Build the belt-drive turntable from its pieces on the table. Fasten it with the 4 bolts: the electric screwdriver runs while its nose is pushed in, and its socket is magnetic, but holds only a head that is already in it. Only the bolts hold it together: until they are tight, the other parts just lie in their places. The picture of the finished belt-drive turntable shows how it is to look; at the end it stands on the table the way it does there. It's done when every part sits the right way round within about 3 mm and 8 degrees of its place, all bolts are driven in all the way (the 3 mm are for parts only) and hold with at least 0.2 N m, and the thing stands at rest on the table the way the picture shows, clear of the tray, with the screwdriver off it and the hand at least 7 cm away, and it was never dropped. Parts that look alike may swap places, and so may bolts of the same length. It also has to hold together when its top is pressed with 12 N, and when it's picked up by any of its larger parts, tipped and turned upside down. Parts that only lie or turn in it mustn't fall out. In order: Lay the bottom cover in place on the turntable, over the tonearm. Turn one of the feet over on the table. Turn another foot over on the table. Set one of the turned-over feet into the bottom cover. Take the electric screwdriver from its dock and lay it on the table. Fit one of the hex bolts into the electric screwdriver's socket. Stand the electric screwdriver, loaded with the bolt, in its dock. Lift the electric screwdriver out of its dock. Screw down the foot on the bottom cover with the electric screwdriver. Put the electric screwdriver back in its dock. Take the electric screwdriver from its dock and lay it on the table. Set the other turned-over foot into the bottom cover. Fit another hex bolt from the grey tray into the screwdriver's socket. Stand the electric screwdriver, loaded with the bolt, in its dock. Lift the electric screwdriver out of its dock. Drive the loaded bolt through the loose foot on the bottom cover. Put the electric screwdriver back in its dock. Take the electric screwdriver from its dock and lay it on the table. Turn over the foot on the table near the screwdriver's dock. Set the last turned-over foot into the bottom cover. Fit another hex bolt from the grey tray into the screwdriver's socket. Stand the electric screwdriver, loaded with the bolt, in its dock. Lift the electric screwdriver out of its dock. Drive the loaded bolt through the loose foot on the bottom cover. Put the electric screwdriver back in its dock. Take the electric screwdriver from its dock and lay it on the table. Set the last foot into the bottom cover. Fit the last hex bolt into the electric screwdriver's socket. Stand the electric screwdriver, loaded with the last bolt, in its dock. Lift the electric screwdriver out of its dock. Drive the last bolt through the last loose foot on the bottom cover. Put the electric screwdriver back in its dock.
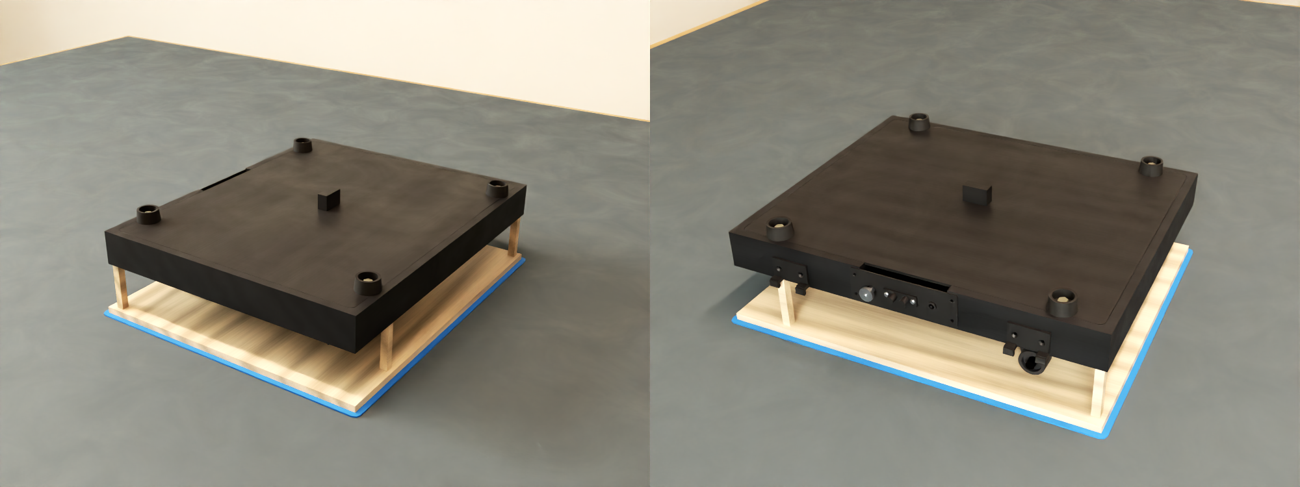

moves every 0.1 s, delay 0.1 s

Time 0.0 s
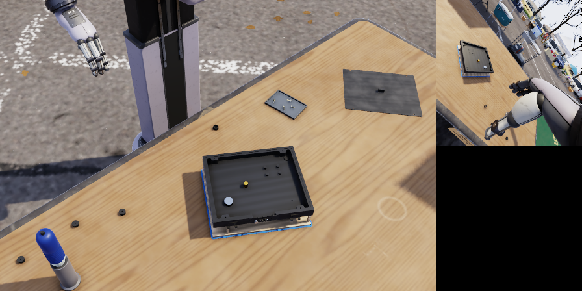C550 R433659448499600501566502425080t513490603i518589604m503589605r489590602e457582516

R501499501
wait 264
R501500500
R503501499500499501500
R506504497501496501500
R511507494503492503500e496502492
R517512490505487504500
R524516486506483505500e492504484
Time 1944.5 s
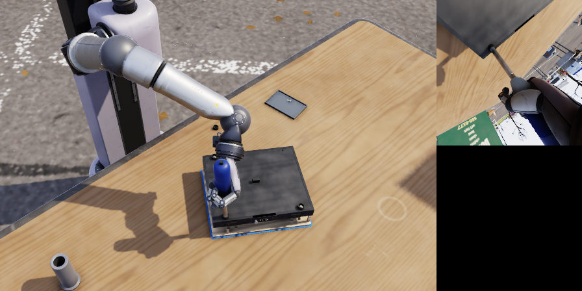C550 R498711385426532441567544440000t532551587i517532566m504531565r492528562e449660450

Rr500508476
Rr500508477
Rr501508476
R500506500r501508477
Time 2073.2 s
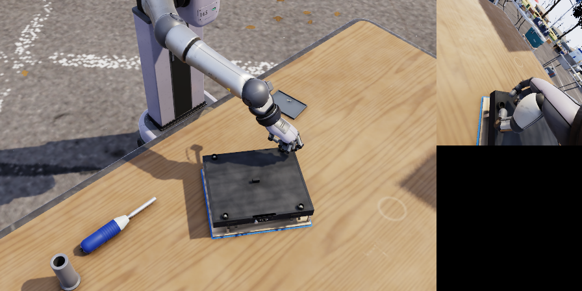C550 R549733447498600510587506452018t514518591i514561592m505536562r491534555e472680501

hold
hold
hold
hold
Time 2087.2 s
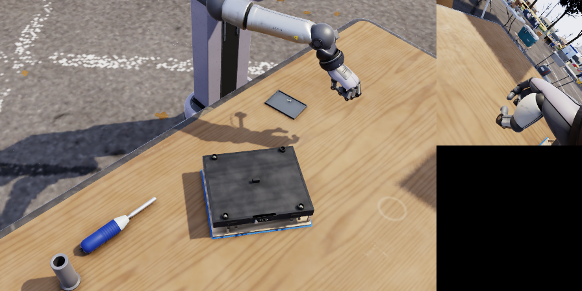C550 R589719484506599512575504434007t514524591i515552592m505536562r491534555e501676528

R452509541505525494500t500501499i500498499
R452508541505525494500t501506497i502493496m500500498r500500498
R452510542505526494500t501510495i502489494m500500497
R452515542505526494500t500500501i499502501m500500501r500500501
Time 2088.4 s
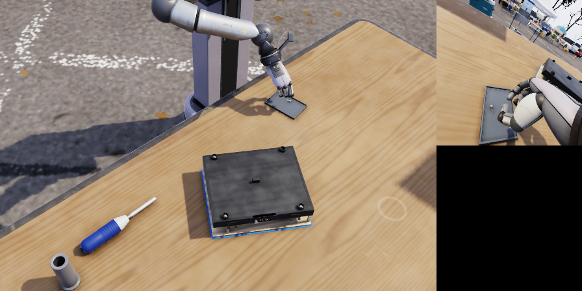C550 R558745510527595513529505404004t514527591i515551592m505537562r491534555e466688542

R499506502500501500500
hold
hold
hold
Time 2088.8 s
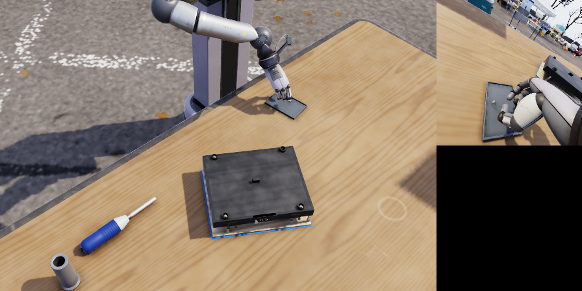C550 R558746511528595513528505404004t514527591i515551592m505537562r491534555e466688542

hold
hold
hold
hold
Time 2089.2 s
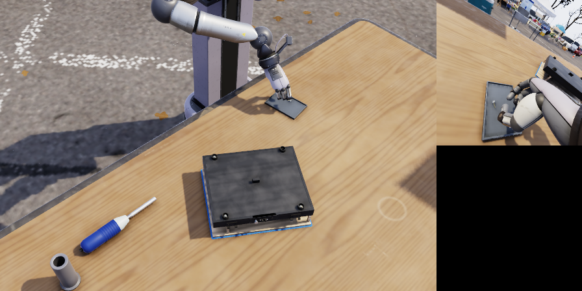C550 R558746511528595513528505404004t514527591i515551592m505537562r491534555e466688542

hold
hold
hold
hold
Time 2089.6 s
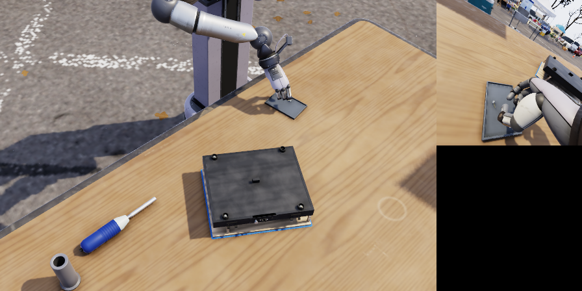C550 R558746511528595513528505404004t514527591i515551592m505537562r491534555e466688542

hold
hold
hold
hold
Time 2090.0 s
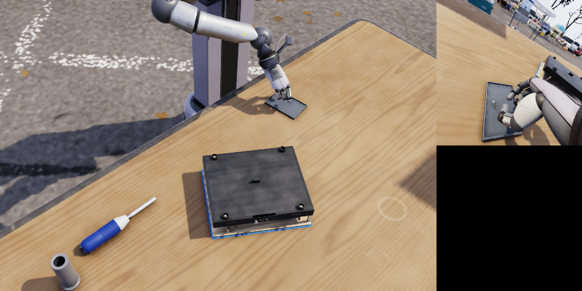C550 R558746511528595513528505404004t514527591i515551592m505537562r491534555e466688542

hold
hold
hold
hold
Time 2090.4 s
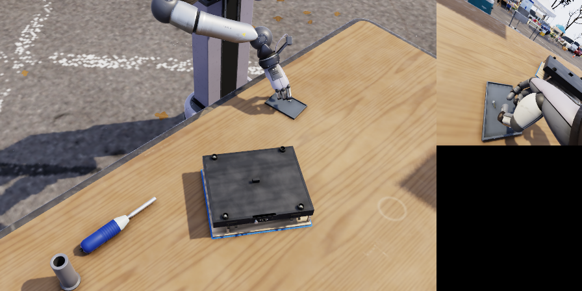C550 R558746511528595513528505404004t514527591i515551592m505537562r491534555e466688542

hold
hold
hold
hold
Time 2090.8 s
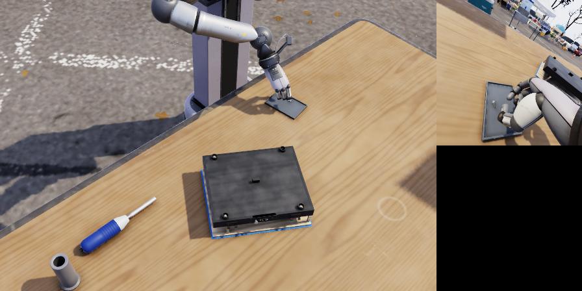C550 R558746511528595513528505404004t514527591i515551592m505537562r491534555e466688542

hold
hold
hold
hold
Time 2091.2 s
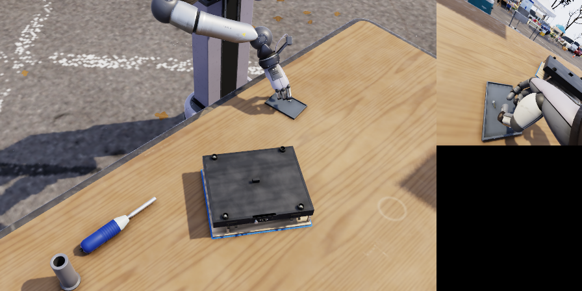C550 R558746511528595513528505404004t514527591i515551592m505537562r491534555e466688542

hold
hold
hold
hold
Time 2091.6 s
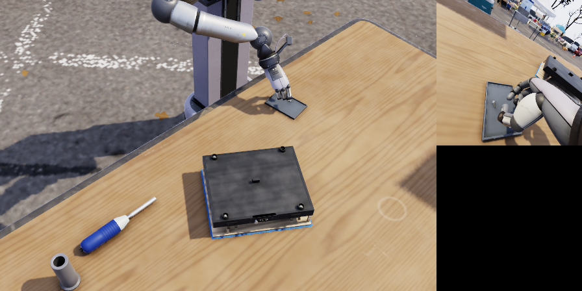C550 R558746511528595513528505404004t514527591i515551592m505537562r491534555e466688542

hold
hold
hold
hold
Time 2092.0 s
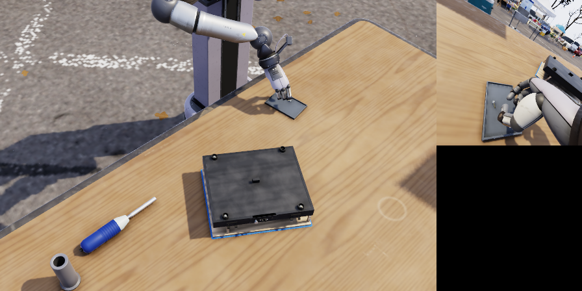C550 R558746511528595513528505404004t514527591i515551592m505537562r491534555e466688542

hold
hold
hold
hold
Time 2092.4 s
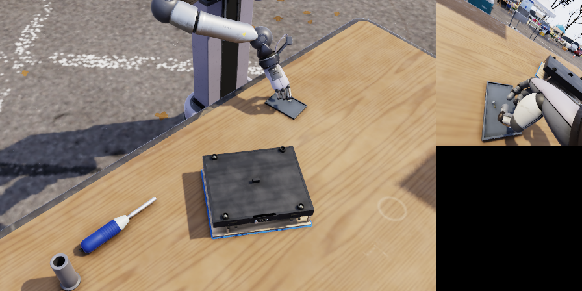C550 R558746511528595513528505404004t514527591i515551592m505537562r491534555e466688542

hold
hold
hold
hold
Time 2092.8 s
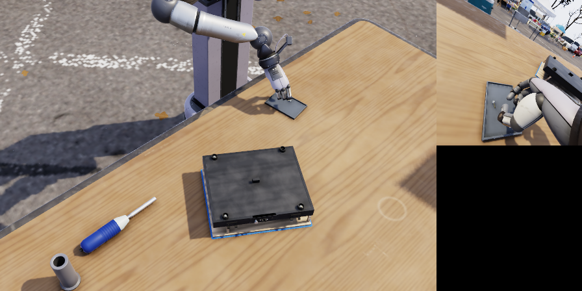C550 R558746511528595513528505404004t514527591i515551592m505537562r491534555e466688542

hold
hold
hold
hold
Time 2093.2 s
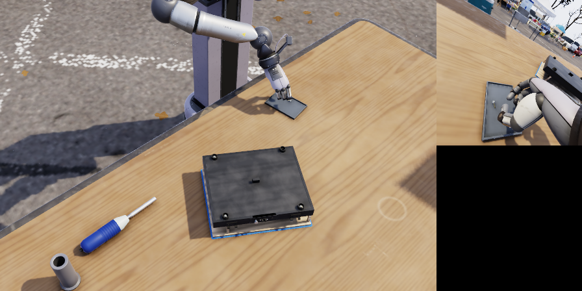C550 R558746511528595513528505404004t514527591i515551592m505537562r491534555e466688542

hold
hold
hold
hold
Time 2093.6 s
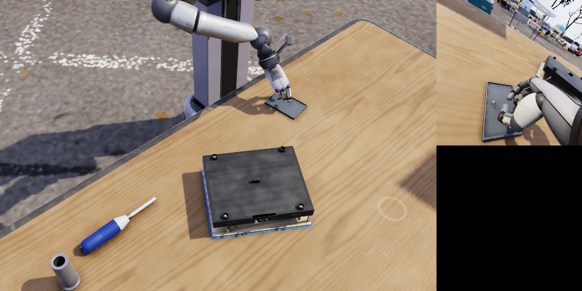C550 R558746511528595513528505404004t514527591i515551592m505537562r491534555e466688542

hold
hold
hold
hold
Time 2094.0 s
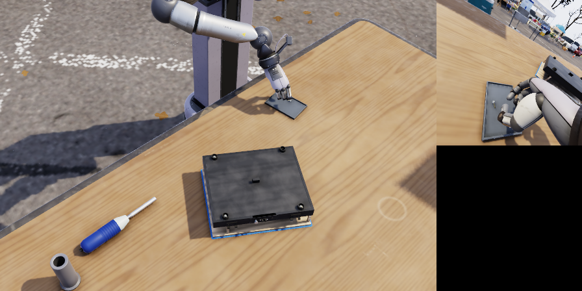C550 R558746511528595513528505404004t514527591i515551592m505537562r491534555e466688542

hold
hold
hold
hold
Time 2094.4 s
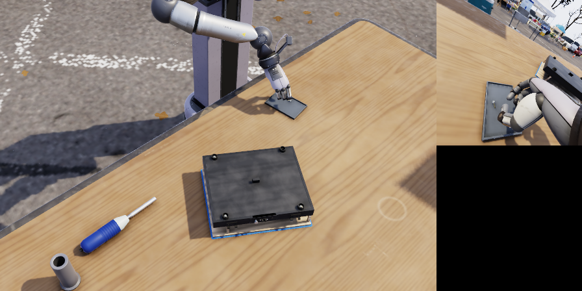C550 R558746511528595513528505404004t514527591i515551592m505537562r491534555e466688542

hold
hold
hold
hold
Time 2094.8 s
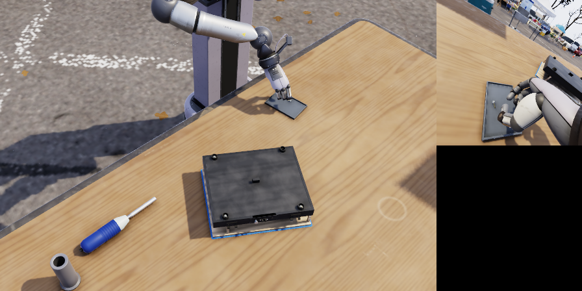C550 R558746511528595513528505404004t514527591i515551592m505537562r491534555e466688542

hold
hold
hold
hold
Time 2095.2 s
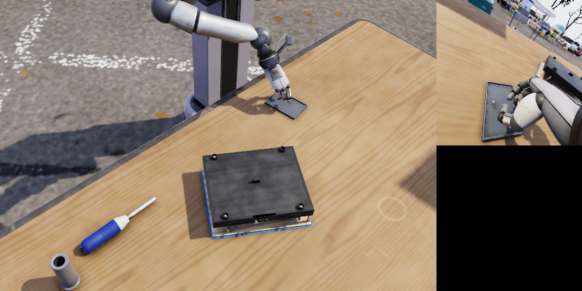C550 R558746511528595513528505404004t514527591i515551592m505537562r491534555e466688542

hold
hold
hold
hold
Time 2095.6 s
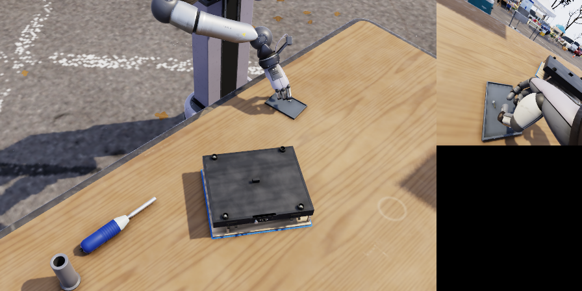C550 R558746511528595513528505404004t514527591i515551592m505537562r491534555e466688542

hold
hold
hold
hold
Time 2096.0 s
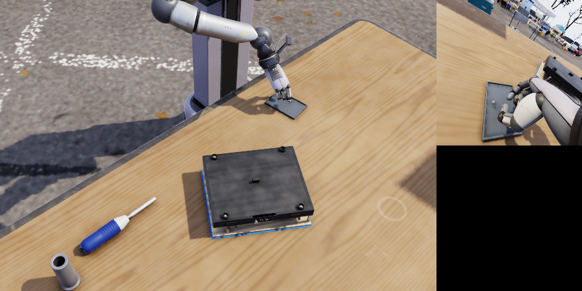C550 R558746511528595513528505404004t514527591i515551592m505537562r491534555e466688542

hold
hold
hold
hold
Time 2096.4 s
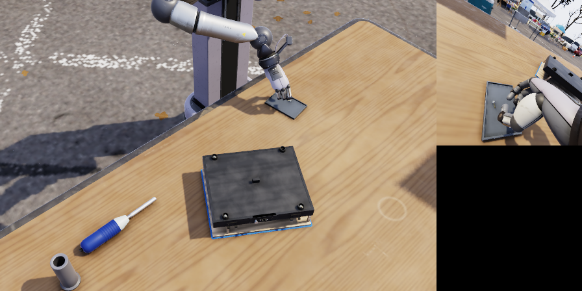C550 R558746511528595513528505404004t514527591i515551592m505537562r491534555e466688542

hold
hold
hold
hold
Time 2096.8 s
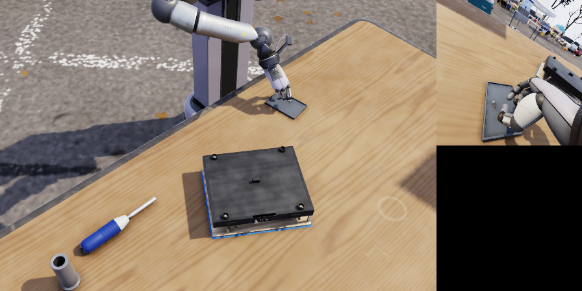C550 R558746511528595513528505404004t514527591i515551592m505537562r491534555e466688542

hold
hold
hold
hold
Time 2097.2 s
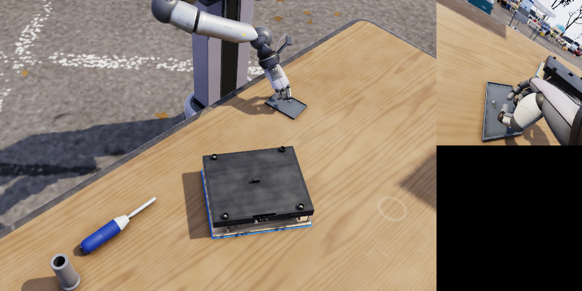C550 R558746511528595513528505404004t514527591i515551592m505537562r491534555e466688542

hold
hold
hold
hold
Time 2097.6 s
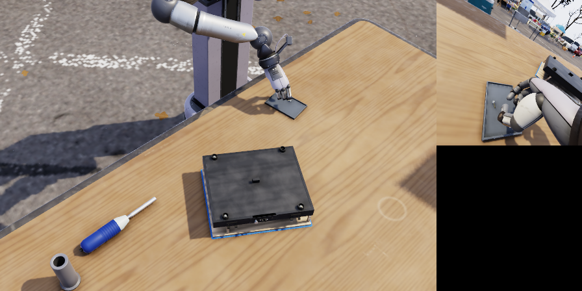C550 R558746511528595513528505404004t514527591i515551592m505537562r491534555e466688542

hold
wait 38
R502503501
R505507502
R508513503e509503493
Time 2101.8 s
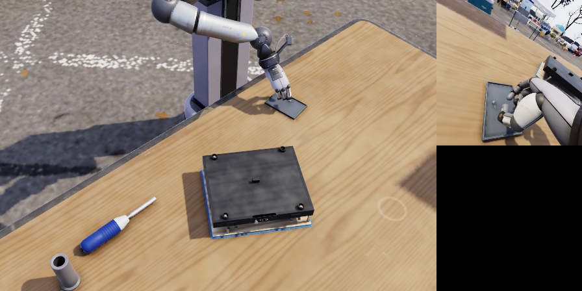C550 R558747511528595513528505404004t514527591i515551592m505537562r491534555e466688541

R510517504
R509518503501500501500
R507516502
R505513501
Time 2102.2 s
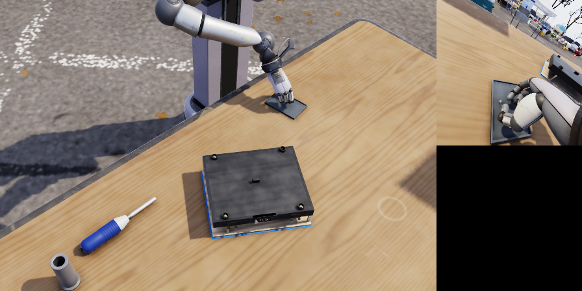C550 R561752512527595513528505404004t514527591i515551592m505537562r491534555e470688539

R503511501500500500500
R501508501
hold
hold
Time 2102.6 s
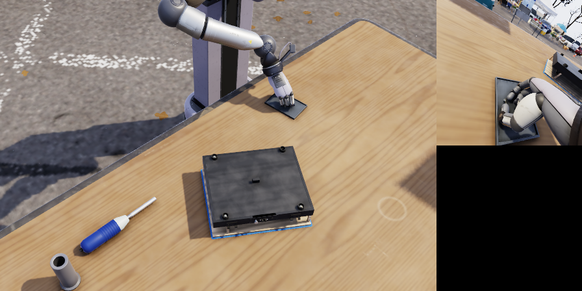C550 R561755512527595513528505404004t515527591i515551591m505537562r491534555e471689538

hold
hold
hold
hold
Ri499501501
Rt500501500
hold
hold
hold
hold
hold
Rt500499500
Ri499502502
hold
hold
hold
hold
hold
hold
hold
hold
Ri499503502
hold
hold
hold
hold
hold
hold
hold
hold
hold
hold
hold
hold
hold
Ri499504502
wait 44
R501502500
Rt500505500i500496501
hold
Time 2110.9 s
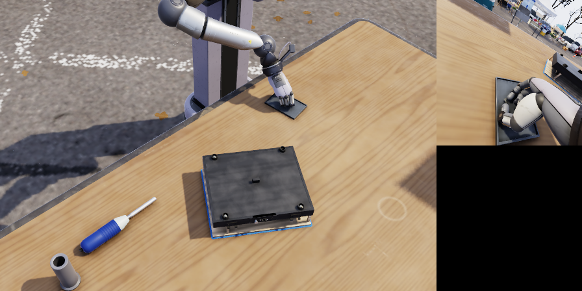C550 R561755512527595513528505404003t515528590i515551592m505537562r491534555e471689538

Ri501495500
Rt500503500i501495500
R500501502t500503500i501495500
hold
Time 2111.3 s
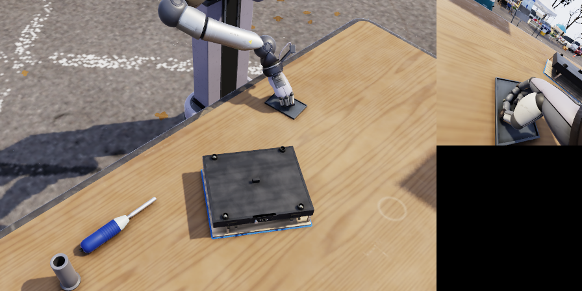C550 R561755512527595513528505404000t515533590i516545592m505537562r491534555e471689538

Rt500499500i499500500
Rt500501498i500498498m500500499r500500499
Rm500500497r500500497
Rt500503499i500497499
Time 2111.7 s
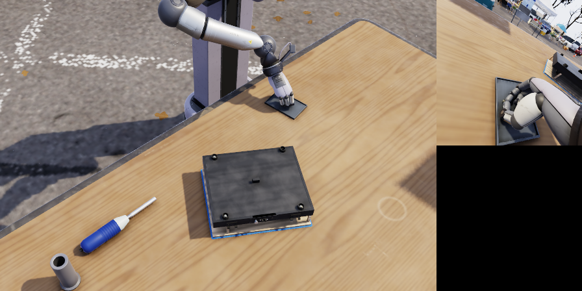C550 R561755512527595513528505404000t515533590i516544591m506537561r491534554e471689538

Rm500500497
R500499501m500500497r500500498
R500498501r500500498
R500496501m500500498
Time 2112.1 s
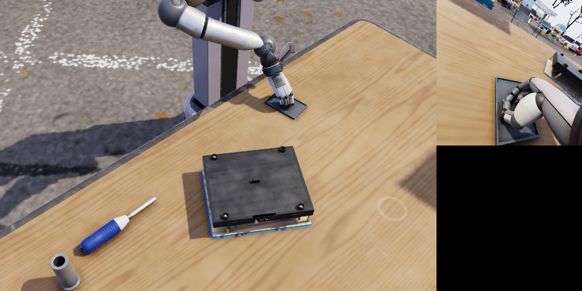C550 R561755512527595513528506404000t515533590i516544592m506537558r491534551e471689538

R501493501m500500498r500501498
R501490501i501497498
R501486501
R500481500
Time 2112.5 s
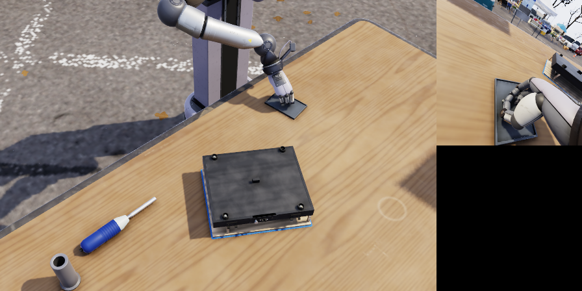C550 R561753512527595513528505404000t514533590i516544592m506537556r491535549e471688538

R500476500
R500472500
R501474500
R501481500
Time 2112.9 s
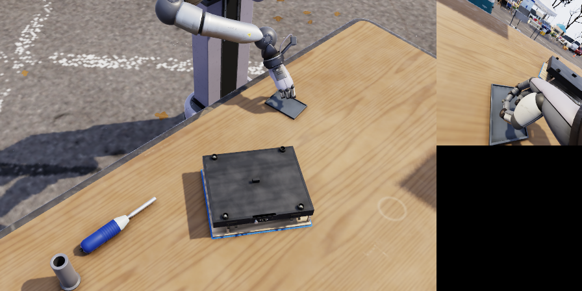C550 R561745512527595513528505404000t514533590i516544592m506537556r491535549e469687540

hold
hold
hold
hold
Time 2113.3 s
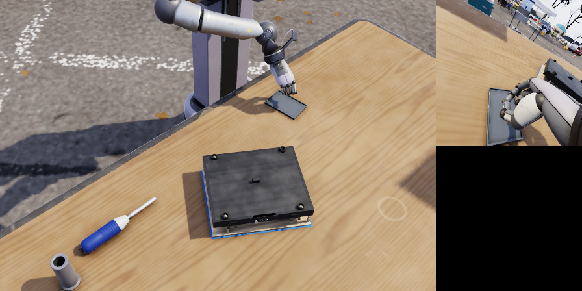C550 R561743512527595513528505404000t514533590i516544592m506537556r491535549e469687540

Rt501502499
hold
hold
hold
hold
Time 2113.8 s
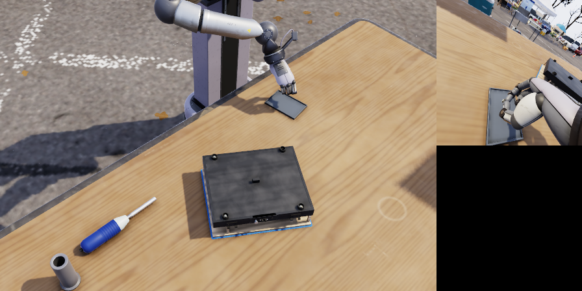C550 R561743512527595513528505404000t515533590i516544592m506537556r491535549e469687540

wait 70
R500497501
R500490501e499492501
R500481501e499482501
R501473501e500473500
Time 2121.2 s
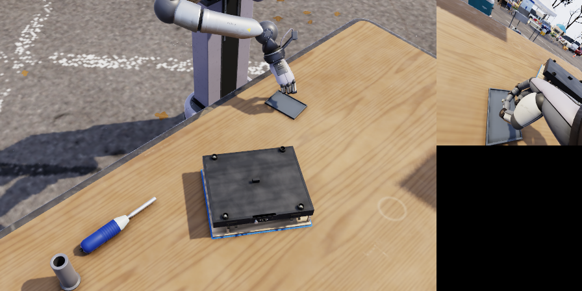C550 R561741512527595513528506404000t515533590i516544592m506537556r491535549e468686540

R501470501e500470500
R501473501e500473500
R500481501
hold
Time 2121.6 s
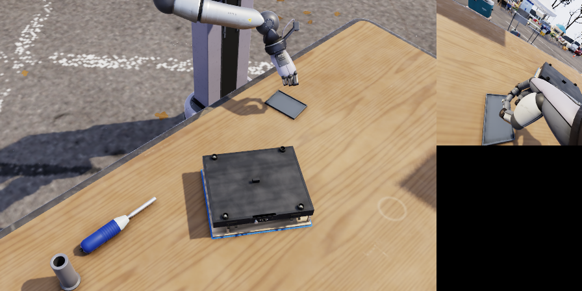C550 R561732512527595513528505404000t515533590i516544592m506537556r491535549e468677540

hold
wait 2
R501499500
hold
hold
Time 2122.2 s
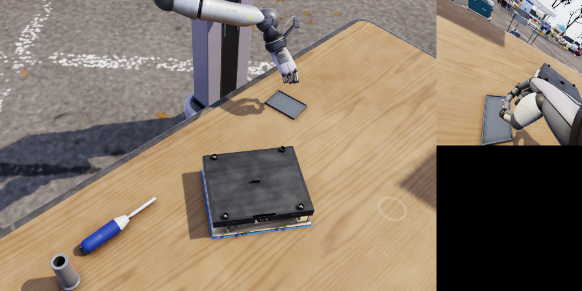C550 R561731512527595513528506404000t515533590i516544592m506537556r491535549e468677540

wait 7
R500499501500499500500
R500499501500497500500
R500499501500494500500
R501499501499490500500
R501500501499486499500
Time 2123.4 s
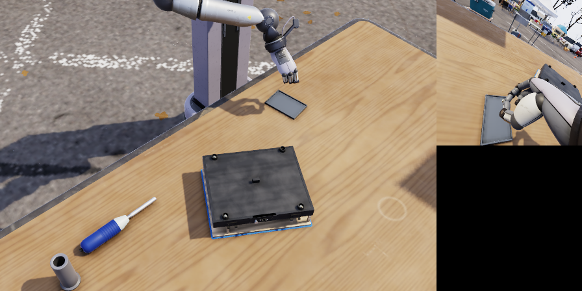C550 R561731512527595514531506405000t515533590i516544592m506537556r491535549e468677541

R500500501499482499500
R500499501500480499500
R499499501500478499500
R500499501500477500500
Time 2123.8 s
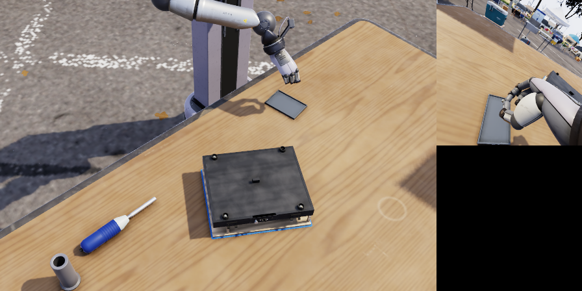C550 R561732512524595519548505412000t515533590i516544592m506537556r491535549e466678542

R500500501499476499500
R500500501499476499500
R500499501499476499500
R500499501499477499500
